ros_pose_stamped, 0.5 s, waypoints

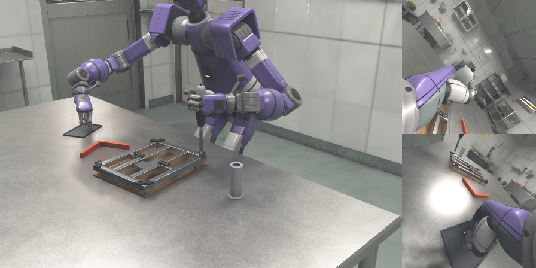R 496 -256 16, 2 5 -100, 44 89 5, 1, tips 17 35 106, 18 59 108, 6 44 74, -10 41 66. L 448 278 242, 33 -94 4, -94 -33 -4, 0, tips 35 -65 102, 20 -39 66, 6 -38 66, -10 -35 60. Base. Camera 1412 1287 636, -67 -65 -35, -69 72 -1
right_pose: {position: {x: 0.4958, y: -0.2565, z: 0.0155}, orientation: {x: 0.228, y: 0.973, z: 0.025, w: 0.005}}
right_gripper: {position: 0.0012}
right_thumb: {thumb_x: 0.0172, thumb_y: 0.0351, thumb_z: 0.1062}
right_index: {index_x: 0.0182, index_y: 0.0590, index_z: 0.1080}
right_middle: {middle_x: 0.0059, middle_y: 0.0437, middle_z: 0.0743}
right_ring: {ring_x: -0.0096, ring_y: 0.0407, ring_z: 0.0658}
left_pose: {position: {x: 0.4480, y: 0.2776, z: 0.2416}, orientation: {x: 0.554, y: -0.413, z: 0.597, w: 0.407}}
left_gripper: {position: 0.0000}
left_thumb: {thumb_x: 0.0351, thumb_y: -0.0648, thumb_z: 0.1024}
left_index: {index_x: 0.0199, index_y: -0.0390, index_z: 0.0664}
left_middle: {middle_x: 0.0058, middle_y: -0.0383, middle_z: 0.0660}
left_ring: {ring_x: -0.0097, ring_y: -0.0352, ring_z: 0.0605}
base: {forward: 0.0000, left: 0.0000, turn_left: 0.000}

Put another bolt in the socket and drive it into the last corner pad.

right_pose: {position: {x: 0.4863, y: -0.2512, z: 0.0002}, orientation: {x: 0.228, y: 0.973, z: 0.025, w: 0.005}}
right_gripper: {position: 0.0010}
right_index: {index_x: 0.0181, index_y: 0.0587, index_z: 0.1077}
right_middle: {middle_x: 0.0057, middle_y: 0.0437, middle_z: 0.0744}
left_pose: {position: {x: 0.4477, y: 0.2776, z: 0.2357}, orientation: {x: 0.559, y: -0.412, z: 0.596, w: 0.404}}
left_thumb: {thumb_x: 0.0346, thumb_y: -0.0657, thumb_z: 0.1019}
left_index: {index_x: 0.0212, index_y: -0.0471, index_z: 0.0567}
left_middle: {middle_x: 0.0049, middle_y: -0.0473, middle_z: 0.0580}
left_ring: {ring_x: -0.0104, ring_y: -0.0441, ring_z: 0.0542}
